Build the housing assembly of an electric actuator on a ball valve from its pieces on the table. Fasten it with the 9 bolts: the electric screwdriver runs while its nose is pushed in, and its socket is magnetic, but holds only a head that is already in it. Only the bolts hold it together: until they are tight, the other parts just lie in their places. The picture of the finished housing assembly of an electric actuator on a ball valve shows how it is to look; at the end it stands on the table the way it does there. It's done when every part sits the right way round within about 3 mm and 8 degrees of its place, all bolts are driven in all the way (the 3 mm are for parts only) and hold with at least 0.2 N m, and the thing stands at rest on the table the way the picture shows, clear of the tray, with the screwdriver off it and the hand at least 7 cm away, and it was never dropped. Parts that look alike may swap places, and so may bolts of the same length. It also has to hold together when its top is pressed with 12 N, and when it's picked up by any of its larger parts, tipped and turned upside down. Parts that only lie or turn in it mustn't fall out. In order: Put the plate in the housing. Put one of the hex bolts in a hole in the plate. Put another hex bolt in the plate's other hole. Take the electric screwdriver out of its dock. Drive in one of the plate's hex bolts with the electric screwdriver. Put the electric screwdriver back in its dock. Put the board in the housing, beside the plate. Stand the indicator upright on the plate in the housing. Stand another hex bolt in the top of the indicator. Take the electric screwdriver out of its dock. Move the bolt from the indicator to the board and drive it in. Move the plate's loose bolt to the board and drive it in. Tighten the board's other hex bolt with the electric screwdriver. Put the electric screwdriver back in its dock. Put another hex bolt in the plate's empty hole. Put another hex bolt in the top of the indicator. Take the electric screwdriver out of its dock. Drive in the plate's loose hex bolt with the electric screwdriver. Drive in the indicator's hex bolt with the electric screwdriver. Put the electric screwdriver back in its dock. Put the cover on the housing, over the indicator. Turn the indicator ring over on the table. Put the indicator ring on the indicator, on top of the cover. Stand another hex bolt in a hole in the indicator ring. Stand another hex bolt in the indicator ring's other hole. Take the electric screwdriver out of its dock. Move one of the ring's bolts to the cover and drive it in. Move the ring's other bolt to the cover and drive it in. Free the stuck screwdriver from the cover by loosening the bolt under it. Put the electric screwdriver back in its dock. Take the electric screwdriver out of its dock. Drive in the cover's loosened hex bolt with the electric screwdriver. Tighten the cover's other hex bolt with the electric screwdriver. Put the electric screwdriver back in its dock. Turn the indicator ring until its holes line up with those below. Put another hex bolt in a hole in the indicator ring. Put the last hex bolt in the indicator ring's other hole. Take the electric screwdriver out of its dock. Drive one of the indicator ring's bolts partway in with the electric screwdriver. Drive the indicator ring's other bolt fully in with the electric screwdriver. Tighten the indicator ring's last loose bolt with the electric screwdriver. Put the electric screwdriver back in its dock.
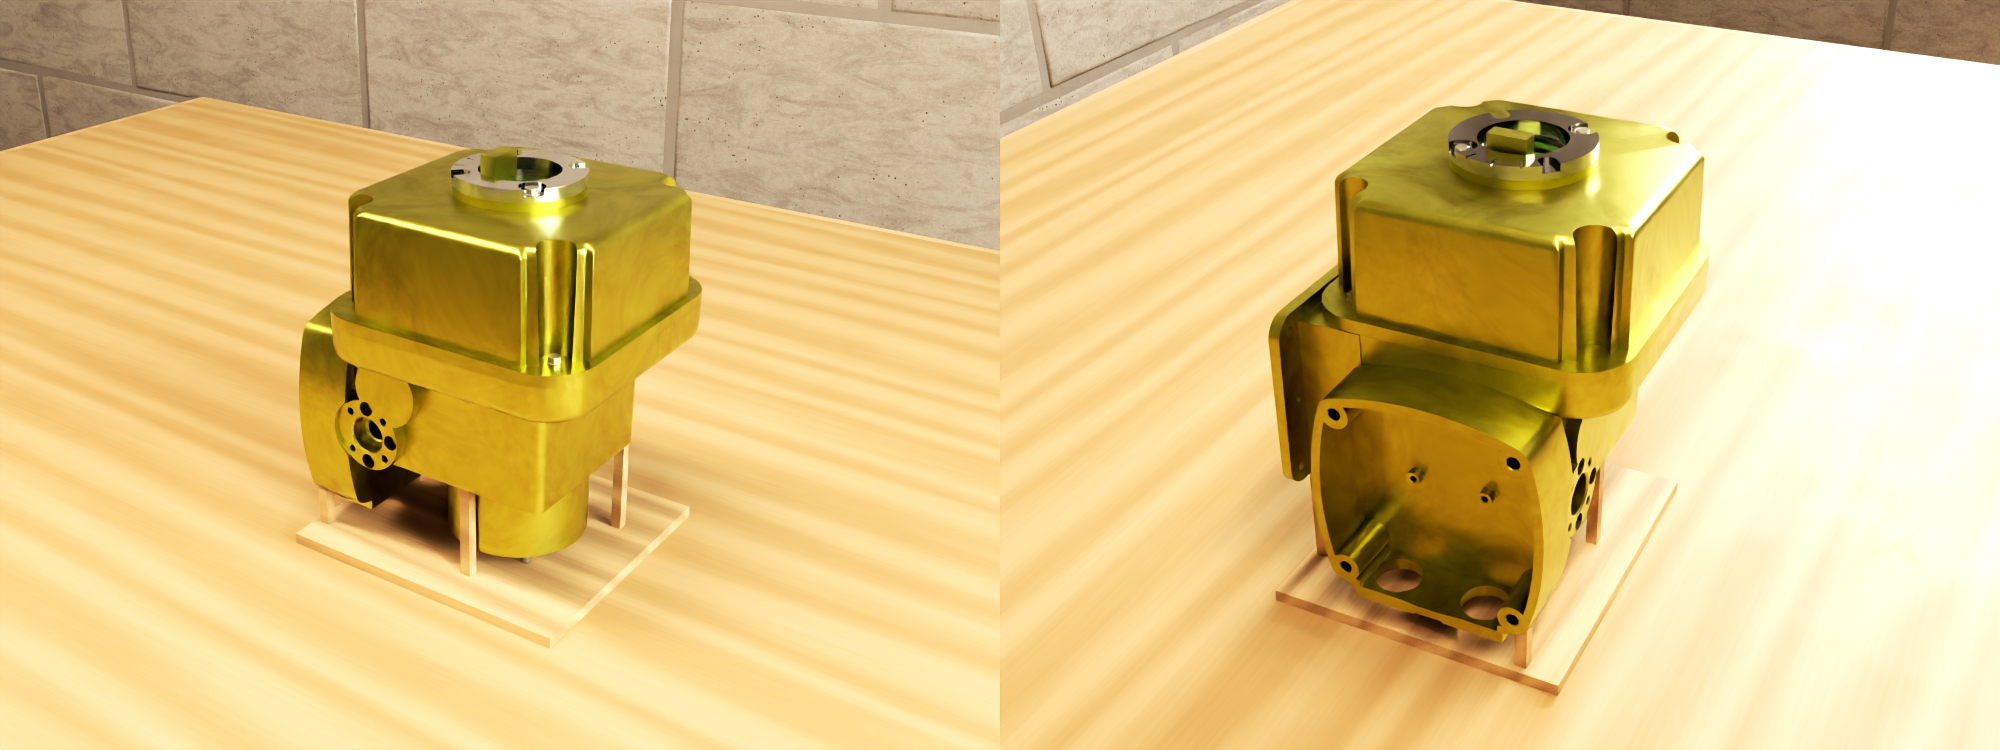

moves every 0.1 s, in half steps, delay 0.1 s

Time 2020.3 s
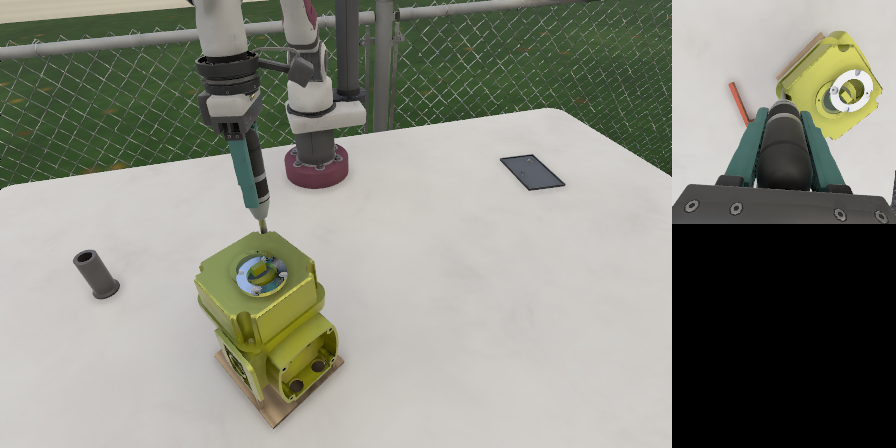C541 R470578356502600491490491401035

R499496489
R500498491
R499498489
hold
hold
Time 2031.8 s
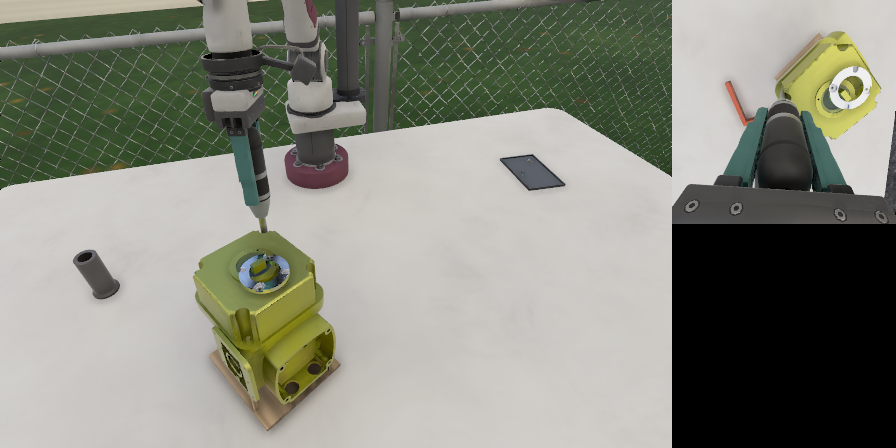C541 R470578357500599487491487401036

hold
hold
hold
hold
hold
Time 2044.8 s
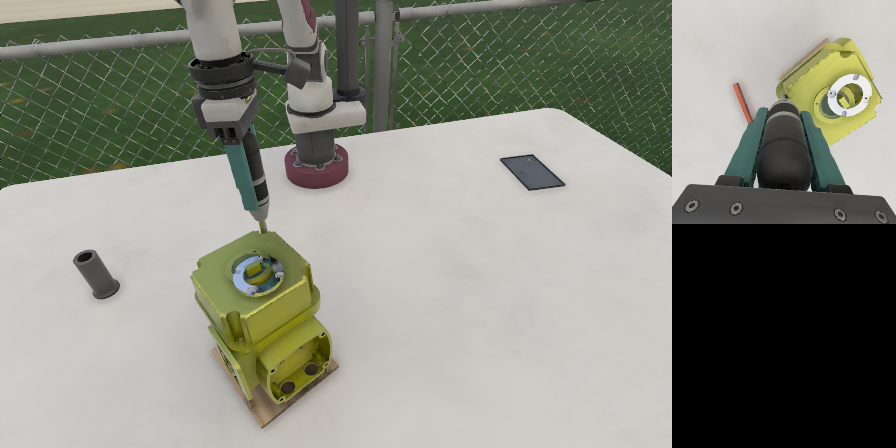C541 R470577355503600497491497400035

hold
hold
hold
hold
hold
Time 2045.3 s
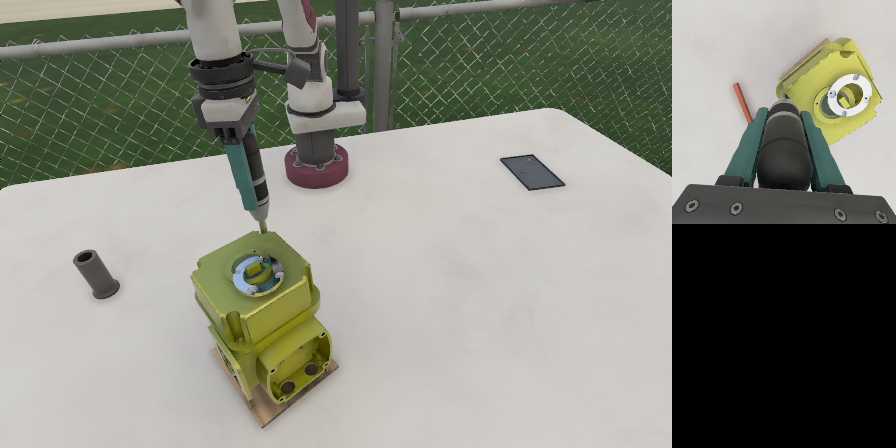C541 R470577355503600497490497400035

hold
hold
hold
hold
hold
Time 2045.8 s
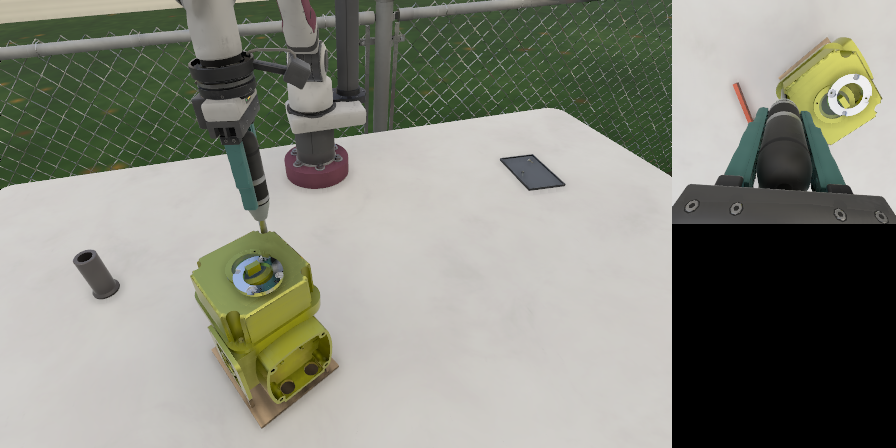C541 R470577355503600497490497400035

R501500497502500504515
R501500497502500504513
hold
hold
hold
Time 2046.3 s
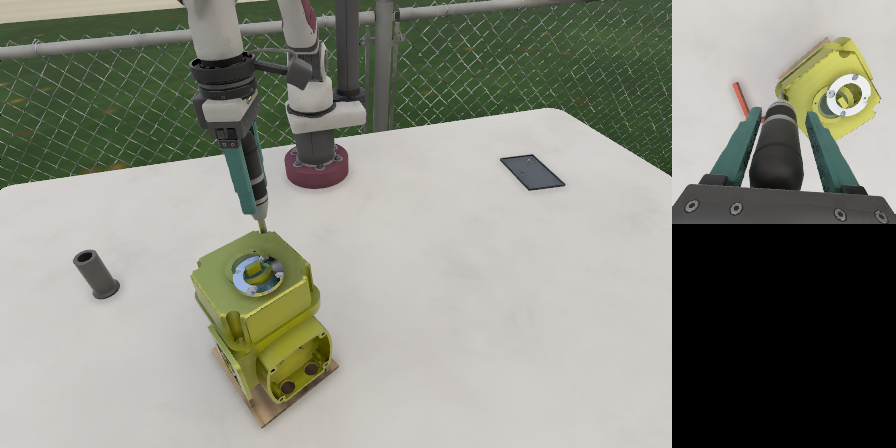C541 R470577354502600497491498400048

hold
hold
hold
hold
hold
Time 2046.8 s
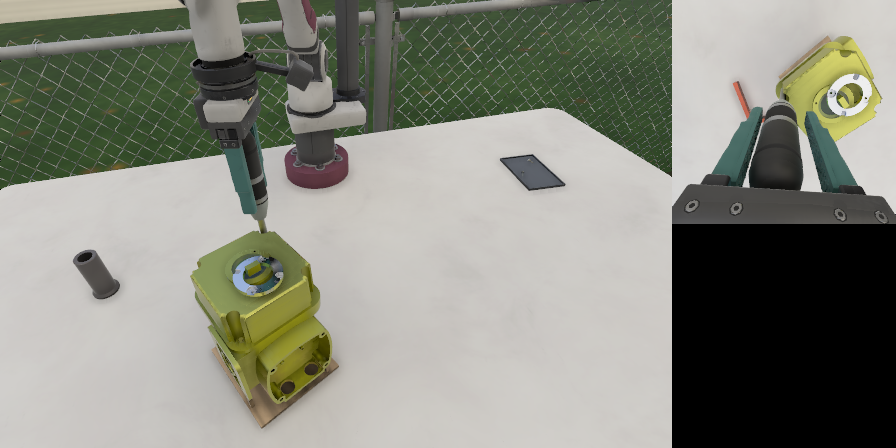C541 R470577354502600498491498400048

hold
hold
hold
hold
hold
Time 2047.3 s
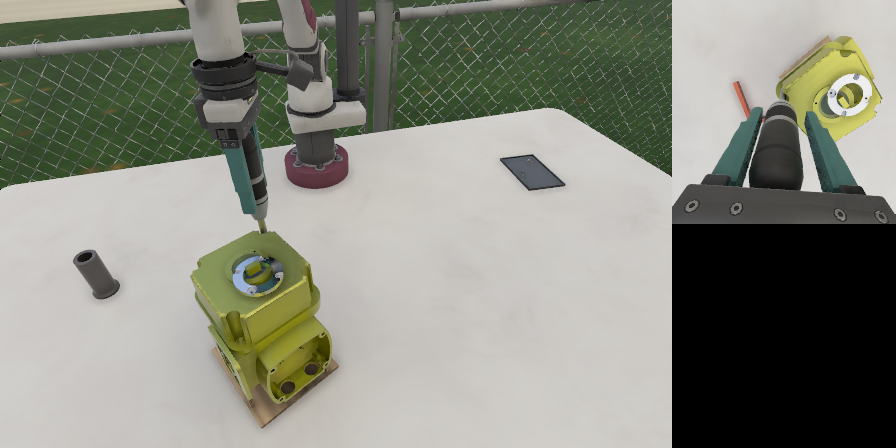C541 R470577354502600498491498400048

hold
hold
hold
hold
hold
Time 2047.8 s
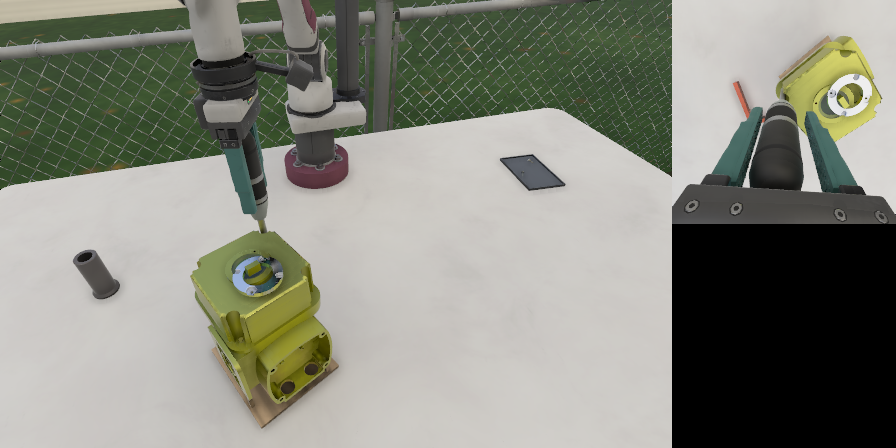C541 R470577354502600498491498400048

hold
hold
hold
hold
hold
